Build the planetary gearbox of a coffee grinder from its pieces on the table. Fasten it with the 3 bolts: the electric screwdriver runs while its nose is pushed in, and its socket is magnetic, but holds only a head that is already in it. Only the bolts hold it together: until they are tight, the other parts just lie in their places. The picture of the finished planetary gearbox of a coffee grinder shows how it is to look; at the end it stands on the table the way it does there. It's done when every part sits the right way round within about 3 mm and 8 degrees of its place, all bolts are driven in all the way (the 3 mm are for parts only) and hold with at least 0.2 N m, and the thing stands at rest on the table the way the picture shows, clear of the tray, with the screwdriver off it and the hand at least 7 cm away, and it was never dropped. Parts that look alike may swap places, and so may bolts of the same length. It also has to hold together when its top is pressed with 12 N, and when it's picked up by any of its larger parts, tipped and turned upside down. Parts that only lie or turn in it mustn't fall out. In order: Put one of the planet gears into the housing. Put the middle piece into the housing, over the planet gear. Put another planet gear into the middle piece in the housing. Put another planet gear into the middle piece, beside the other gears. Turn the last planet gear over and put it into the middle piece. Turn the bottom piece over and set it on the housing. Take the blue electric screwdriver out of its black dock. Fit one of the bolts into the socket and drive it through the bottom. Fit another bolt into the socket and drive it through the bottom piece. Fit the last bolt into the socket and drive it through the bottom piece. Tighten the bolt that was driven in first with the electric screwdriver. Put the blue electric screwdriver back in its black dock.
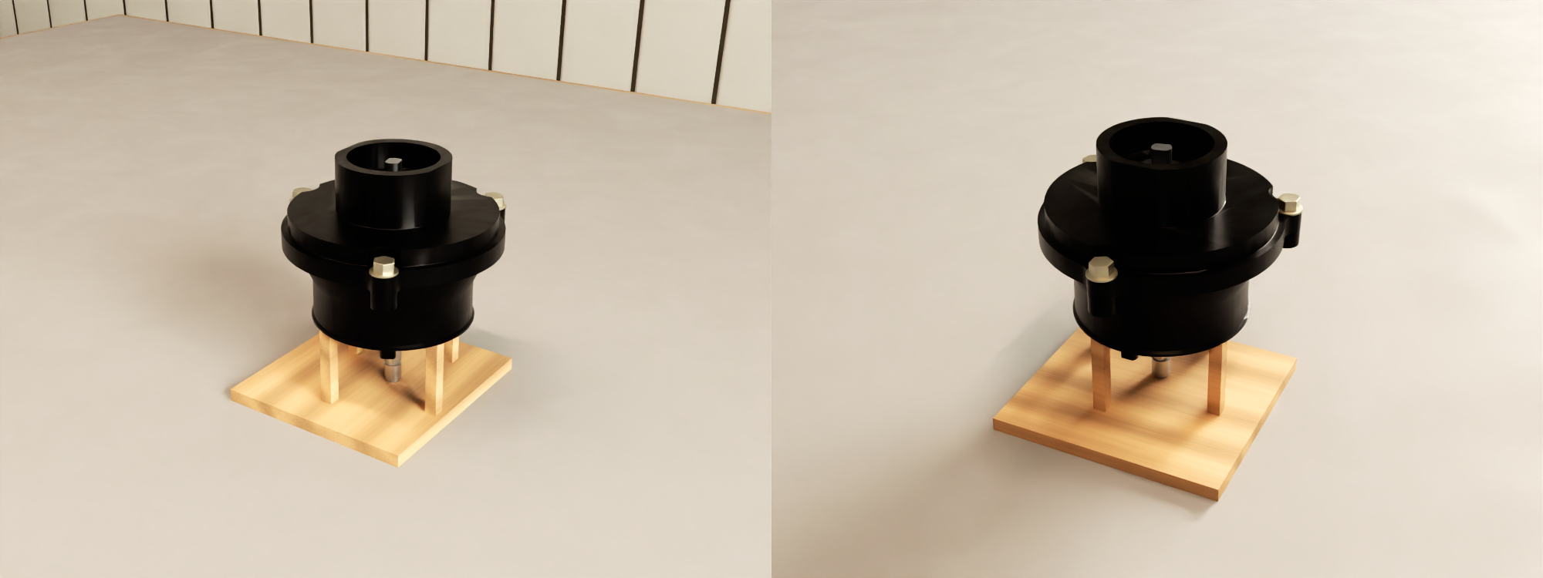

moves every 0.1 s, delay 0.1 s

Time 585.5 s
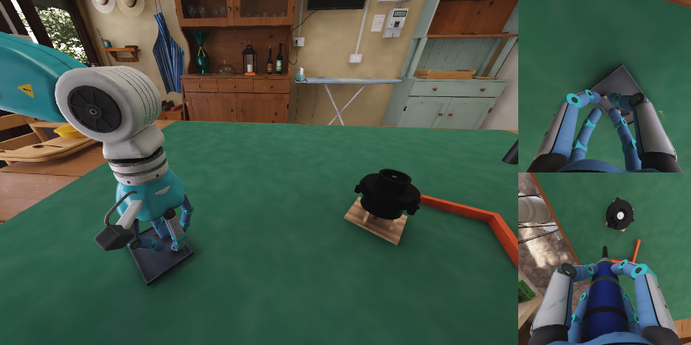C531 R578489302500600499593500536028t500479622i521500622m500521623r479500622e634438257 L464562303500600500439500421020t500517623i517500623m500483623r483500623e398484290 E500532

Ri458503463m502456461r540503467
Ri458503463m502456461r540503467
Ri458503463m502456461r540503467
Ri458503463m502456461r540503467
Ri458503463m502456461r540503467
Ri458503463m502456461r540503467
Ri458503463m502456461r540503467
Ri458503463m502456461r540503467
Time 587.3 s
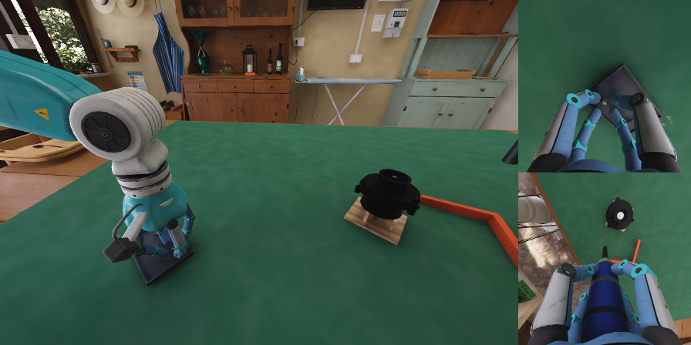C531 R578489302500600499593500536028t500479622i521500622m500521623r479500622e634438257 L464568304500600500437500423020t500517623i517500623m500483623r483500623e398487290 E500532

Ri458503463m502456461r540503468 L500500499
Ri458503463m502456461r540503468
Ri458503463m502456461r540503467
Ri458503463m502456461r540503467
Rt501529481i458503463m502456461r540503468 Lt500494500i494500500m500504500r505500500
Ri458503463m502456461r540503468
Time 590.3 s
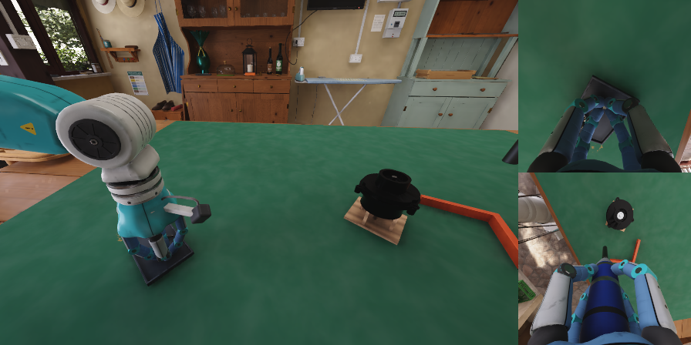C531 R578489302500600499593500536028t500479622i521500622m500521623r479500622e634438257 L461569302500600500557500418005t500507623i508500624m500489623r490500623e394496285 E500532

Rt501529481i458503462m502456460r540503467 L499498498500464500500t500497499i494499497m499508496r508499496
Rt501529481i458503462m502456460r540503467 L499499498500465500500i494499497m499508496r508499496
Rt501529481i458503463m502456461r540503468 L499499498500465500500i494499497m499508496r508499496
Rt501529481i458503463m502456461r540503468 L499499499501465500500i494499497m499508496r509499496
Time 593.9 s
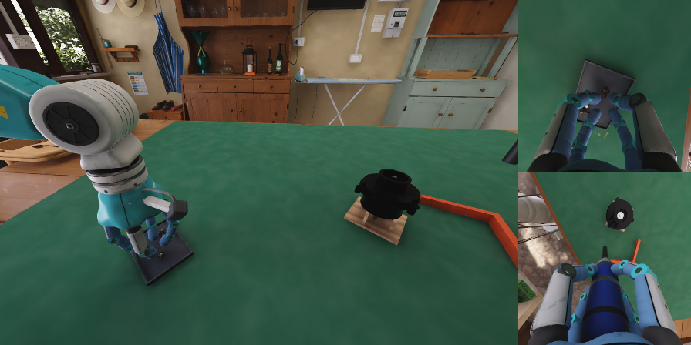C531 R578489302500600499593500536028t500479622i521500622m500521623r479500622e634438257 L456566303499600500538500407020t500517623i517500623m500483623r483500623e390492284 E500532

Rt501529481i458503462m502456460r539503468
Rt501529481i458503462m502456460r539503468
Rt501529481i458503462m502456460r539503468
Rt501529481i458503462m502456460r539503468
Rt501529481i458503462m502456460r539503468
Rt501529481i458503462m502456460r539503468 L500498499
Rt501529481i458503462m502456460r539503468
Rt501529481i458503462m502456460r539503468
Rt501529481i458503462m502456460r539503468
Rt501529481i458503462m502456460r539503468
Rt501529481i458503462m502456460r539503468
Rt501529481i458503462m502456460r539503468
Rt501529481i458503462m502456460r539503468
Rt501529481i458503462m502456460r539503468
Rt501529481i458503462m502456460r539503468
Rt501529481i458503462m502456460r539503468
Rt501529481i458503462m502456460r539503468
Rt501529481i458503462m502456460r539503468
Rt501529481i458503462m502456460r539503468
Rt501529481i458503462m502456460r539503468
Rt501529481i458503462m502456460r539503468
Rt501529481i458503462m502456460r539503468
Rt501529481i458503462m502456460r539503468
Rt501529481i458503462m502456460r539503468
Rt501529481i458503462m502456460r539503468
Rt501529481i458503462m502456460r539503468
Rt501529481i458503462m502456460r539503468
Rt501529481i458503462m502456460r539503468
Rt501529481i458503462m503456460r539503468
Rt501529481i458503462m503456460r539503468
Rt501529481i458503462m503456460r539503468
Rt501529481i458503462m503456460r539503468
Rt501529481i458503462m503456460r539503468
R498498501501500501500t501529481i458503462m503456460r539503468
R494501504502500503500t501529481i458503462m503456460r539503468 L500499499500501500500
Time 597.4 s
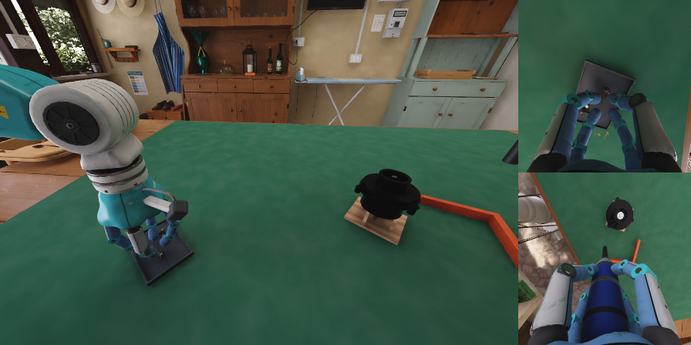C531 R578489302500600499593500536028t500479622i521500622m500521623r479500622e634438257 L456566303499600500538500408020t500517623i517500623m500483623r483500623e390492284 E500532

R488506509504500507500t501529481i458503462m503456460r539503468 L499500500500503500500
R479513515506500513500t501529481i458503462m503456460r539503468 L498501500500504499500
R472518519508501517500t501529481i458503462m503456460r539503468 L498502500500504499500
R469521523509501519500t501529481i458503462m503456460r539503468 L499503500500503500500
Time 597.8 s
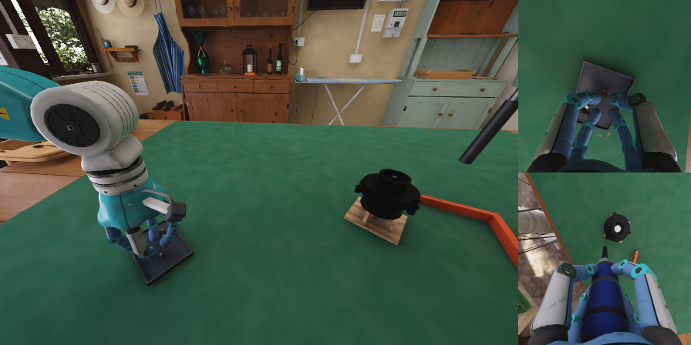C531 R574492305492600504593506536028t500479622i521500622m500521623r479500622e634440258 L456566303500600500535500406020t500517623i517500623m500483623r483500623e389492284 E500532

R468522523510500520500t501529481i458503462m503456460r539503468 L499504500500502500500
R467523522510501520500t501529481i458503462m503456460r539503468 L500504499
R465524519510501520500t501529481i458503462m503456460r539503468 L500503499
R464525517510501520500t501529481i458503462m503456460r539503468e497521513 L500502499
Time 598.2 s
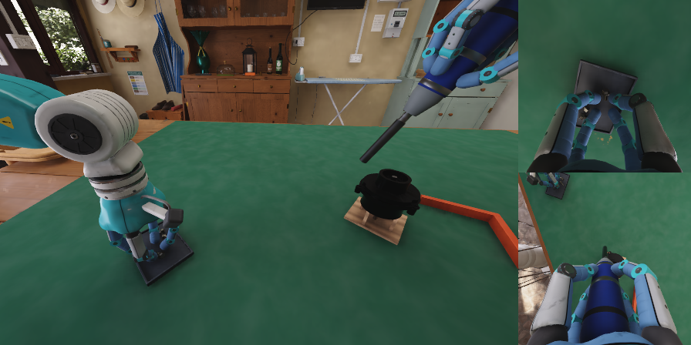C531 R557504317461590519588530538028t500479622i521500622m500521623r479500622e635448263 L456569303500600500532500405020t500517623i517500623m500483623r484500623e390493283 E500532

R463527512510500520500t501529481i458503462m503456460r539503468
R463530504510501519500t501529481i458503462m503456460r539503468 L500499499
R466530495509501518500t501529481i458503462m503456460r539503468
R468528486508500516500t501529481i458503462m503456460r539503468e500547505
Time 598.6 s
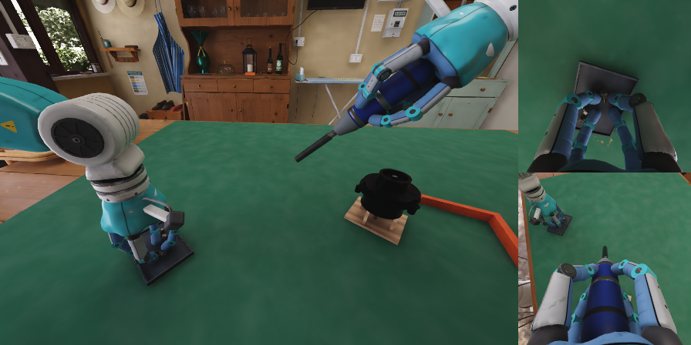C531 R541517323438572531577548542028t500479622i521500622m500521623r479500622e633459269 L456569303500600500532500405020t500517623i517500623m500483623r484500623e390493283 E500532

R471528479507499515500t501529481i458503462m503456460r539503468 Le500500500
R474528473506500513500t501529481i458503462m503456460r539503468e502571487
R476525468506500512500t501529481i458503462m503456460r539503468
R479528462505500511500t501529481i458503462m503456460r539503468e496580465
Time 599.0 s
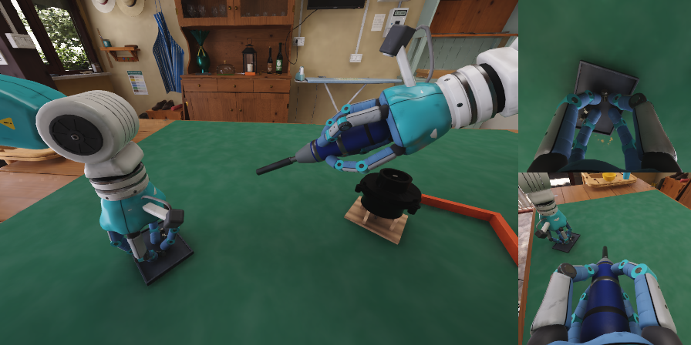C531 R528529316424553538565559548028t500479622i521500622m500521623r479500622e633483268 L456569303500600500532500405020t500517623i516500623m500483623r484500623e390493283 E500532

R480524460505500509500t501529481i458503462m503456461r539503468e491577455
R482523458504501507500t501529481i458503462m503456461r539503468e487570447
R484521456503500506500t501529481i458503462m503456461r539503468e483560441 Lt500501500
R486522455502500505500t501529481i458503462m503456460r539503468e482549437
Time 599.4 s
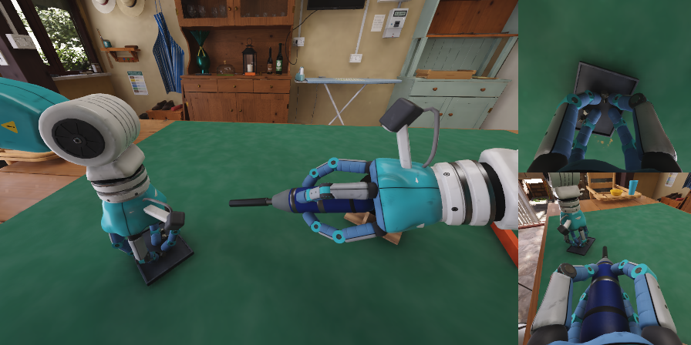C531 R519542299418539541556564552028t500479622i521500622m500521623r479500622e630517250 L456570303500600500532499405020t500516623i516500623m500483623r484500623e390493283 E500532

R486521457502500504500t501529481i458503462m503456460r539503468e480538439
R484517464502500504500t501529481i458503462m503456461r539503468e477529448
R482514474t501529481i458503462m503456461r539503468e476523461
R481511487500500501500t501529481i458503462m503456460r539503468e475519477
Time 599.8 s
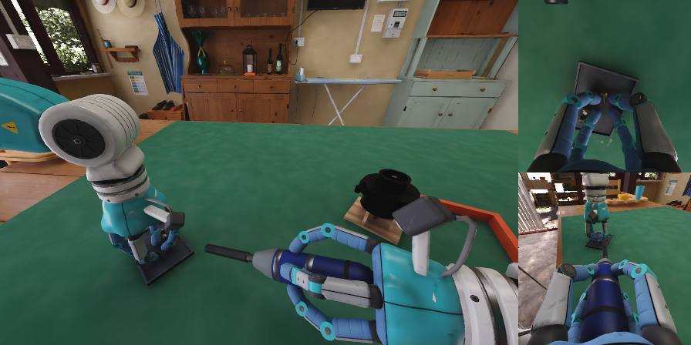C531 R512552281415532542552566554028t500479622i521500622m500521623r479500622e621535224 L456570303500600500532500405020t500517623i517500623m500483623r484500623e390493283 E500532

R480508499t501529481i458503462m503456460r539503468e475516490
R479506506t501529481i458503462m503456461r539503468e474515498
R479505508t501529481i458503462m503456461r539503468e473514500
R480505509t501529481i458503462m503456460r539503468e473513501
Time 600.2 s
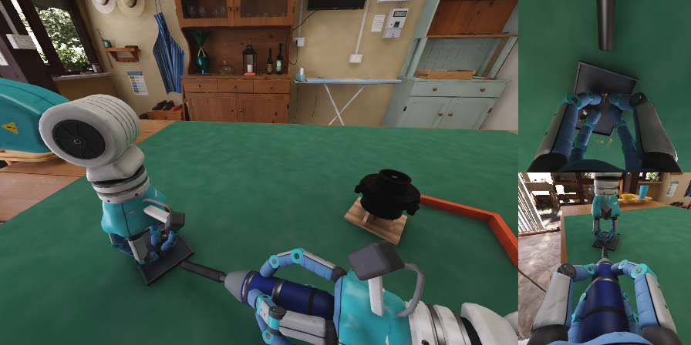C531 R503557279415532542551567554028t500479622i521500622m500521623r479500622e609542217 L456570303500600500532500405020t500517623i516500623m500483623r484500623e390493283 E500532

R483505509t501529481i458503462m503456460r539503468e476510500
R488503506t501529481i458503462m503456460r539503468
R493500502t501529481i458503462m503456460r539503468e490504498
Rt501529481i458503462m503456460r539503468
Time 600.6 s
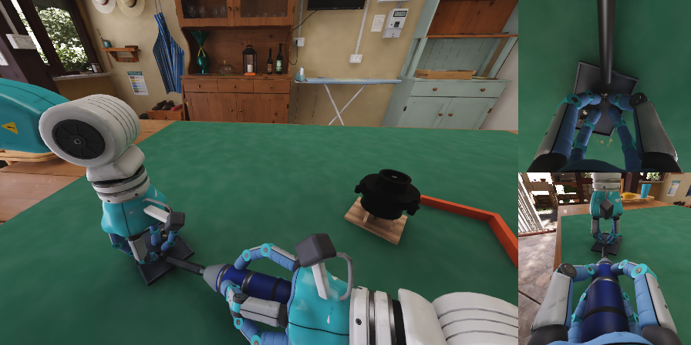C531 R495559283415531542551567554028t500479622i521500622m500521623r479500622e599547218 L456570303500600500532500405020t500517623i517500623m500483623r484500623e390493283 E500532

Rt501529481i458503462m503456460r539503468
Rt501529481i458503462m503456460r539504468
Rt501529481i458503462m503456460r539504468
Rt501529481i458503462m503456460r539504468 Lt500498500i499500500m500501500r501500500
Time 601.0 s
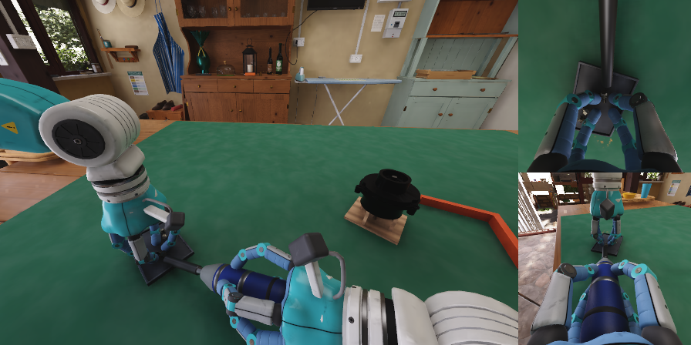C531 R495559283415532542551567554028t500479622i521500622m500521623r479500622e598547217 L456570303500600500532500405020t500517623i516500623m500483623r484500623e390493283 E500532

Rt501529481i458503462m503456460r539504468 Lt500495500i495500500m500504500r505500500
Rt501529481i458503462m503456460r539504468
Rt501529481i458503462m503456460r539504468 Lt500495500i495500500m500505500r505500500
R500498500t501529481i458503462m503456460r539504468 Lt500495500i495500500m500505500r505500500
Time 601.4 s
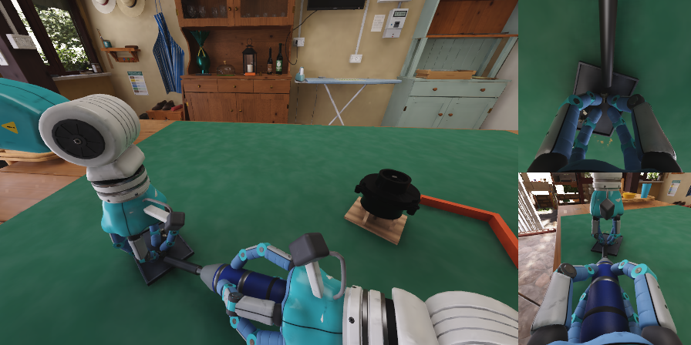C531 R495559283415532542551567554028t500479622i521500622m500521623r479500622e598547217 L456570303500600500532500405014t500513623i514500623m500485623r487500623e390493283 E500532

Rt501529481i458503462m503456460r539504468 Lt500495500i495500500m500505500r505500500
Rt501529481i458503462m503456460r539504468 L500499499t500495500i495500500m500505500r505500500
Rt501529481i458503462m503456460r539504468 Lt500501500i500500499m500505500r505500500
Rt501529481i458503462m503456460r539504468 Lm500505500r506500500
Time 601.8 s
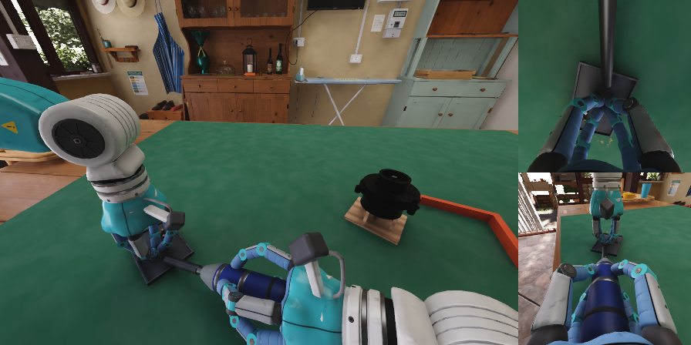C531 R495560283415532542551567554028t500479622i521500622m500521623r479500622e598547217 L456570303500600500532500405006t500509624i510500624m500490623r491500623e390493283 E500532

Rt501529481i458503462m503456460r539504468 Lt500501499i501500499m500506499
Rt501529481i458503462m503456460r539504468 Lt500494497i493500497m500506496r506500496
Rt501529481i458503462m503456460r539504468 Lt500490496i488500495m500510493r510500493
Rt501529481i458503462m503456460r539504468 Li488500495m500510493r511500492
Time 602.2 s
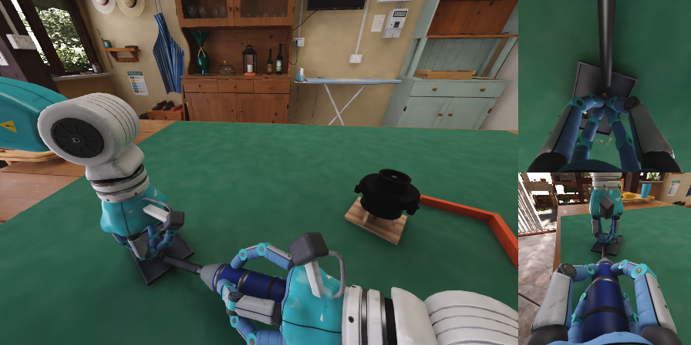C531 R495560283415532542551567554028t500479622i521500622m500521623r479500622e598547218 L456569303500600500532500405003t500510623i509500623m500493624r494500625e390493283 E500532

Rt501529481i458503462m503456460r539504468
Rt501529481i458503462m503456460r539504468 Lr510500494
Rt501529481i458503462m503456460r539504468
Rt501529481i458503462m503456460r539504468
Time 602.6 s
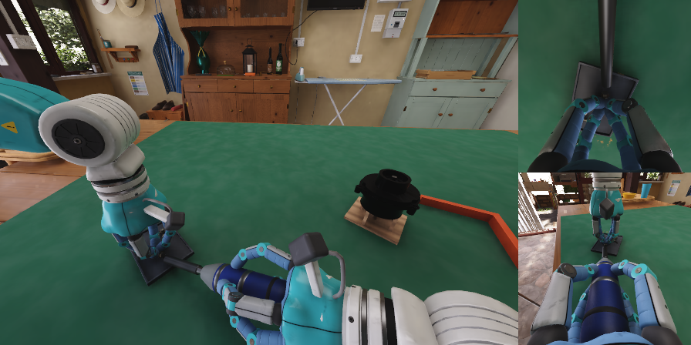C531 R495560283415532542551567554028t500479622i521500622m500521623r479500622e598547218 L456570303500600500532500405000t500507623i507500623m500493623r494500623e390493283 E500532

Rt501529481i458503462m503456460r539504468
Rt501529481i458503462m503456460r539504468
Rt501529481i458503462m503456460r539504468
Rt501529481i458503462m503456460r539504468
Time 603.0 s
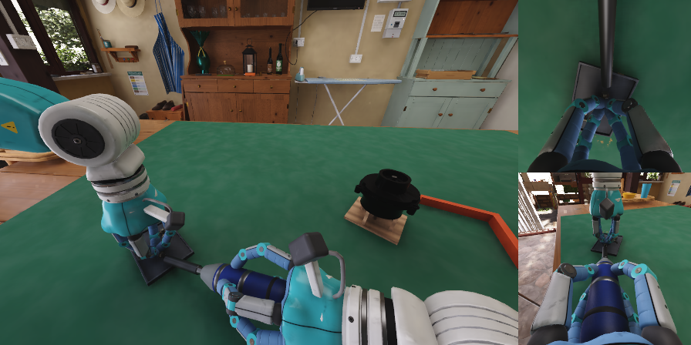C531 R495559283415532542551567554028t500479622i521500622m500521623r479500622e598547217 L456570303500600500532500405000t500507623i507500623m500493623r494500623e390493283 E500532

Rt501529481i458503462m503456460r539504468
Rt501529481i458503462m503456460r539504468
Rt501529481i458503462m503456460r539504468
Rt501529481i458503462m503456460r539504468
